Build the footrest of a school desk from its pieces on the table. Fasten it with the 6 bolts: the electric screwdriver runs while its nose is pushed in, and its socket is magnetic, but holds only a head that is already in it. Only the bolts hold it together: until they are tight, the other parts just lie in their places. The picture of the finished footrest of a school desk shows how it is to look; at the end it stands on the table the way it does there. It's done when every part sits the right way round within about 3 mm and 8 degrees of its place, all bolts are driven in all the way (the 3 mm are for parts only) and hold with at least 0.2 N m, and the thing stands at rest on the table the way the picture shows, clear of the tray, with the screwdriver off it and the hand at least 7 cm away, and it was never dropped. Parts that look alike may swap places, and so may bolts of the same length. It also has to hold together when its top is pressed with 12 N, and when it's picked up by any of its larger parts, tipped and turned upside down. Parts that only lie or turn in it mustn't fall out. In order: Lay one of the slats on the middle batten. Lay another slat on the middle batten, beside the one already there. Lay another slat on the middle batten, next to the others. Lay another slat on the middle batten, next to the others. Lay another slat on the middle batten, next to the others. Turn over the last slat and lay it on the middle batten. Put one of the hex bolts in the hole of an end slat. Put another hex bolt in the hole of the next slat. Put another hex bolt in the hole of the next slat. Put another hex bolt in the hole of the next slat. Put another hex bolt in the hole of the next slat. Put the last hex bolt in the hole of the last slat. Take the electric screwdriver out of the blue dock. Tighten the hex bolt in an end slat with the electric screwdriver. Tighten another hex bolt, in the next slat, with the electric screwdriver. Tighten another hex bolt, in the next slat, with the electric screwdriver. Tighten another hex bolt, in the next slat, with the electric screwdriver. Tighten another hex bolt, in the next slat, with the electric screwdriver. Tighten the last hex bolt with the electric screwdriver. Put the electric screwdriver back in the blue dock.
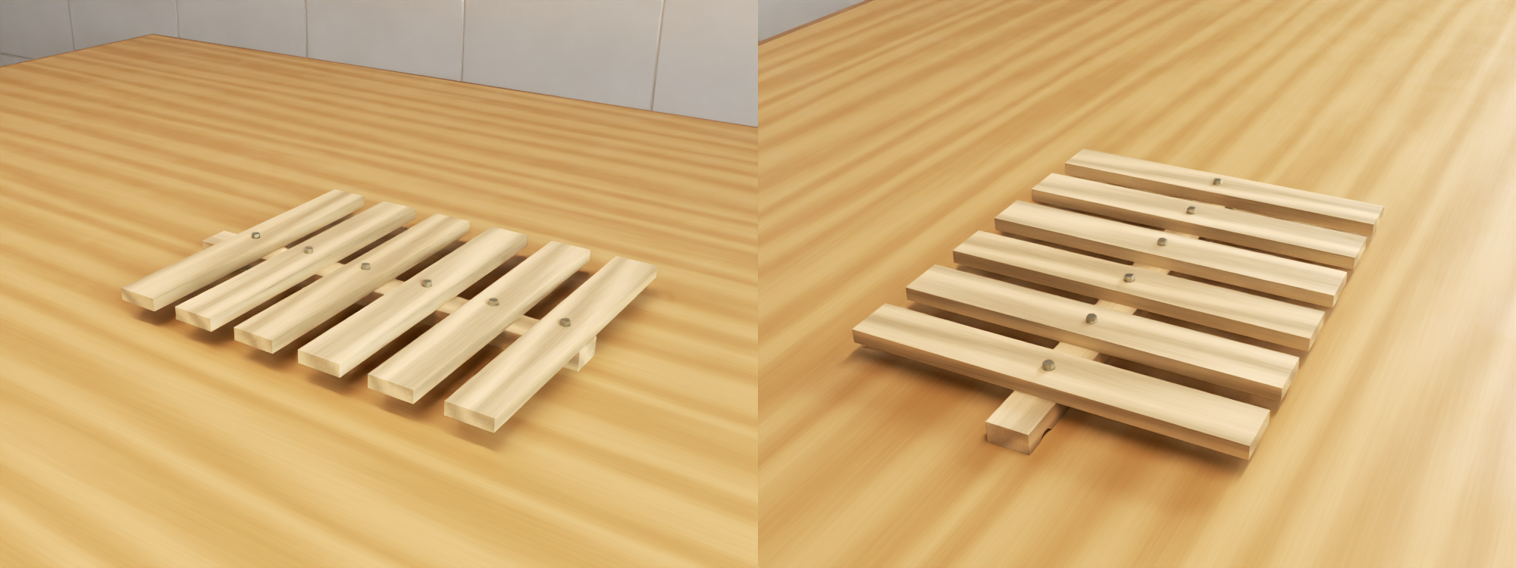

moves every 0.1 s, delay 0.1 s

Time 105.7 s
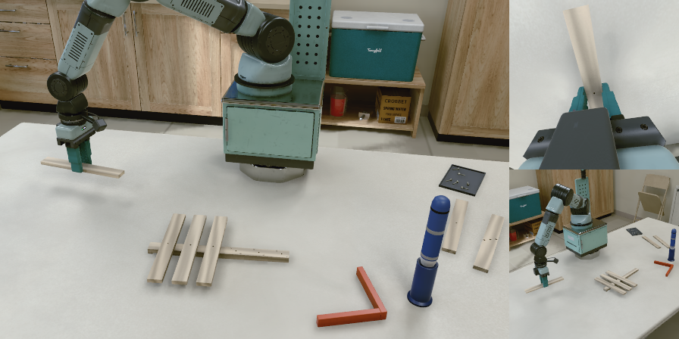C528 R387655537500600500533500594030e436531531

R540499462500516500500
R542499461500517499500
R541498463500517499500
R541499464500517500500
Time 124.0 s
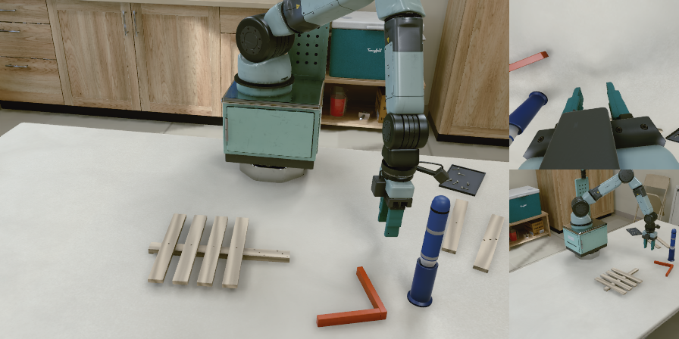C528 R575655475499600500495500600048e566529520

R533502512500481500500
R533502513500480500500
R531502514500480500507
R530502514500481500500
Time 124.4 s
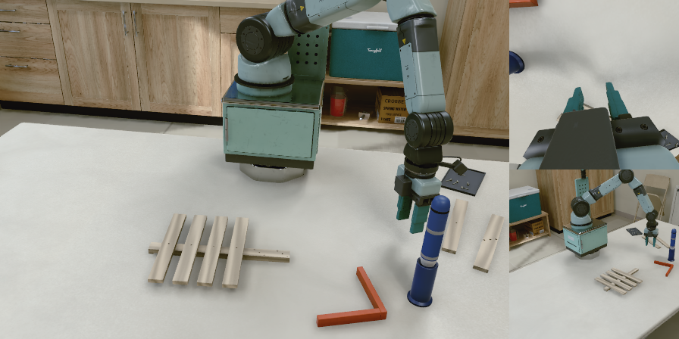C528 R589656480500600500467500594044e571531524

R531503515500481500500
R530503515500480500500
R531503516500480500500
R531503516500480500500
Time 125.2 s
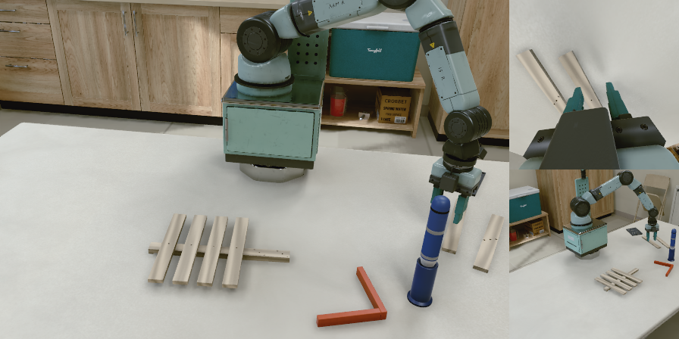C528 R613659493500600500422500562044e579537532

R520510513500487500500
R513510507500492500500
R507509504
R503506501
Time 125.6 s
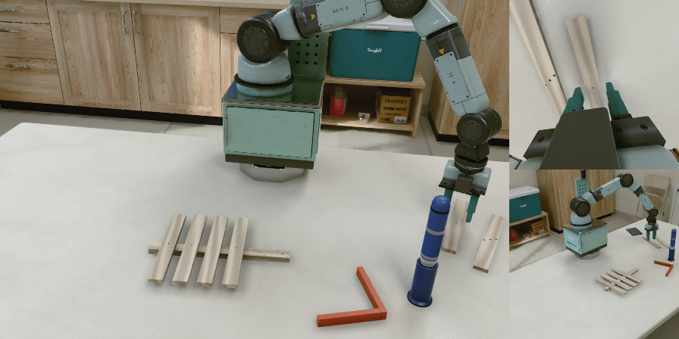C528 R622663498499600500411499546044e583542535

R500503500500500499500
R500501499
hold
hold
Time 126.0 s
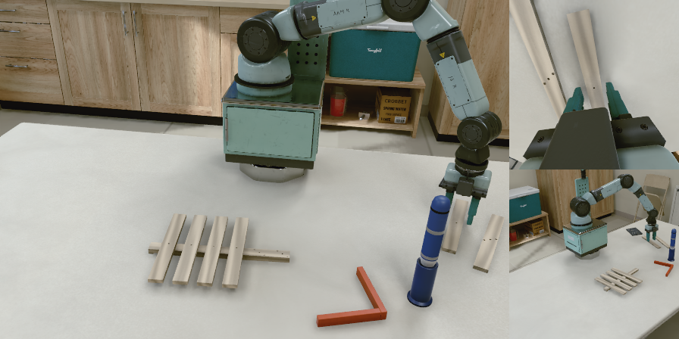C528 R622665498500600500411500545044e583544534

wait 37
R500502500
R500506500
R500509500
R500510500
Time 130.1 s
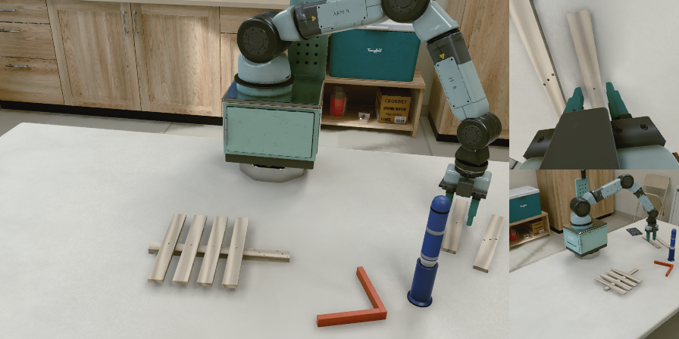C528 R622666498500600500411500546044e583544534

R500508500
hold
hold
R501500500500500500460
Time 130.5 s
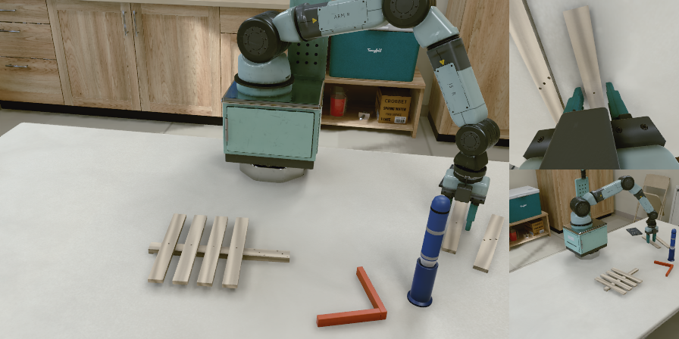C528 R622669498500600500411500546044e584547533

R501500500500500500460
R500500500500500500460
hold
hold
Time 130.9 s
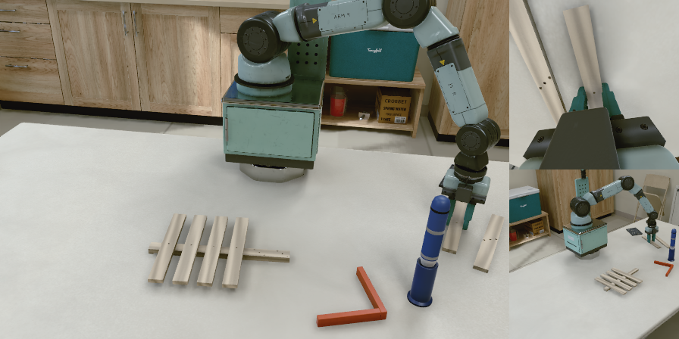C528 R622669498500600500411500546030e584547533

R500500500
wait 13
R500496500
R499490500
R498481498
R494476495
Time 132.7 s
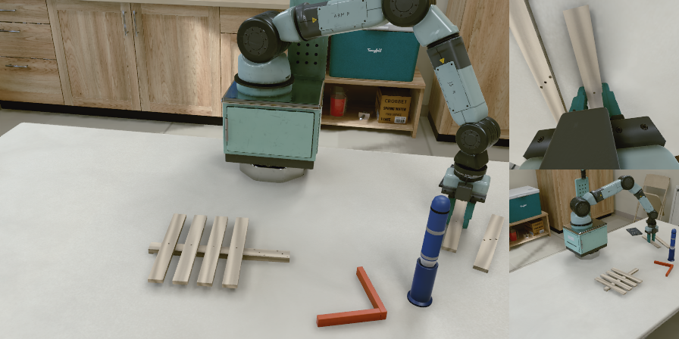C528 R622667498500600500411500546030e584545534

R484476489500498500500
R473480482501497501500
R463485474501496501500
R457490471500496500500
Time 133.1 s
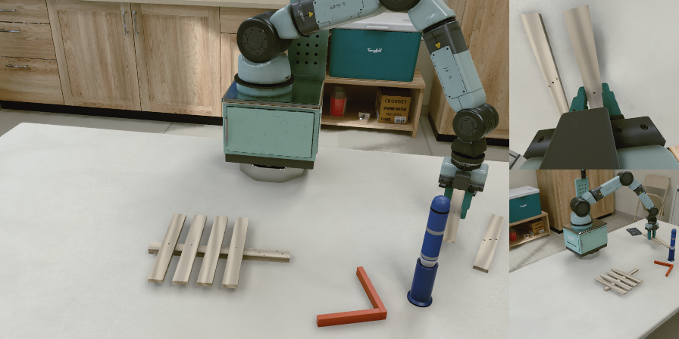C528 R614657493500600500410500543030e577535529

R452494471500495500500
R449497471500495500500
R448497472500495501500
R449498475500495500500
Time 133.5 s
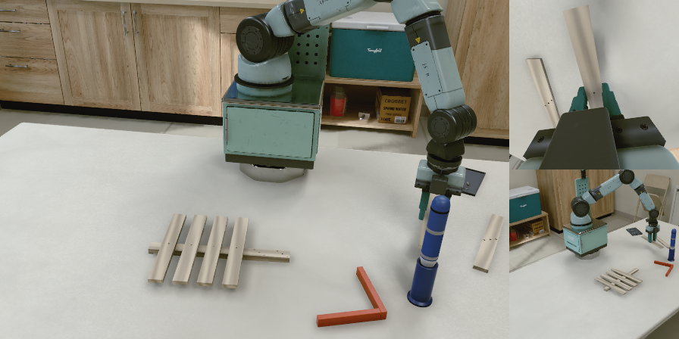C528 R597655482500600500407500537030e568531521

R450498479500495500500
R446500481500495500500
R446499482500495501500
R445500484500495501500
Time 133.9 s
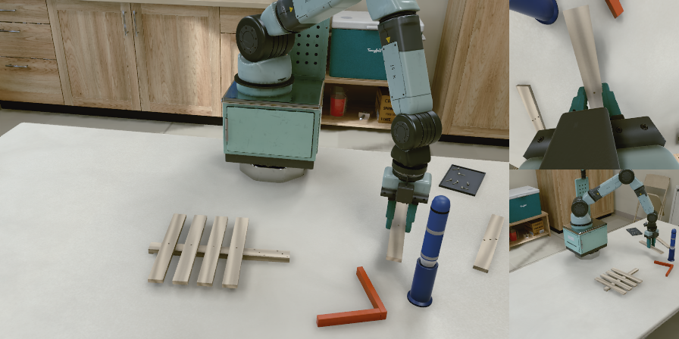C528 R576654473500600500405500531030e555527512

R443501485500495500500
R443502488500495500500
R443503490500495500500
R444503493500495500500
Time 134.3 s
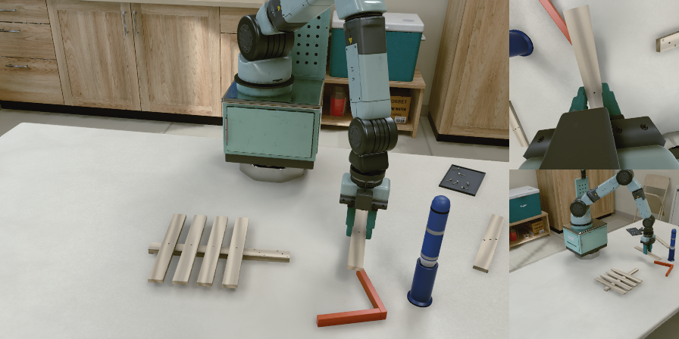C528 R553655467500600500403500524030e541524504

R443504495500495500500
R442505497500495500500
R442506499500495501500
R445507500500495501500
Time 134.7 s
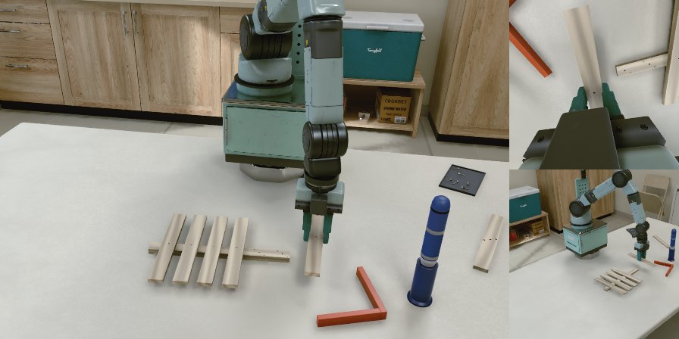C528 R527657465500600499401500516030e520524498

R449509501500495500500
R453510501500496500500
R466512502
R478512501500498500500
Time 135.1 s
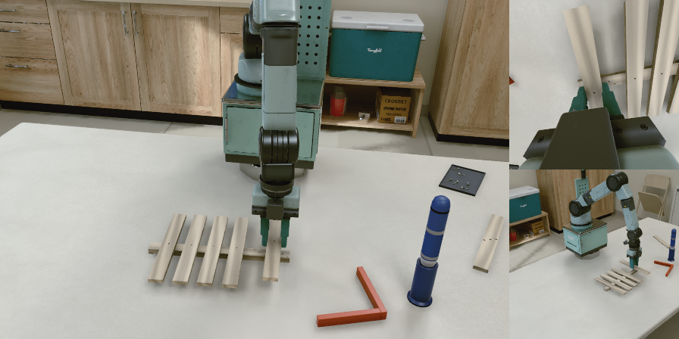C528 R507660465500600500400500509030e505526495

R490510501
R497507501
hold
R500501500
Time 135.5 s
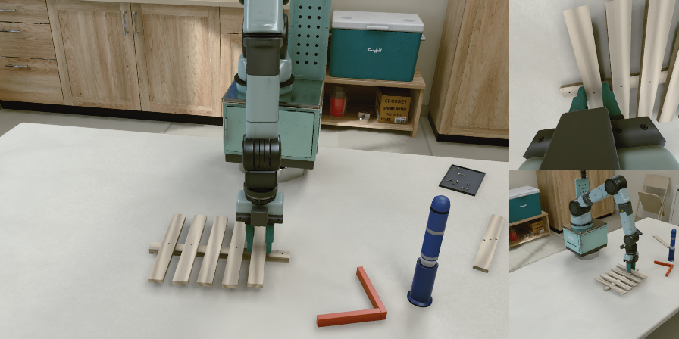C528 R503664466500600500400500508030e503528493

hold
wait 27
R499501500
R499502500
R500502500
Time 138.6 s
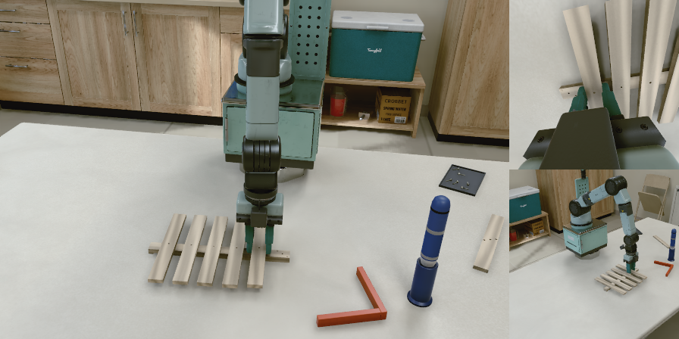C528 R503665466500600500400500508030e503529493

R501502500
R500502500
R500502500
hold
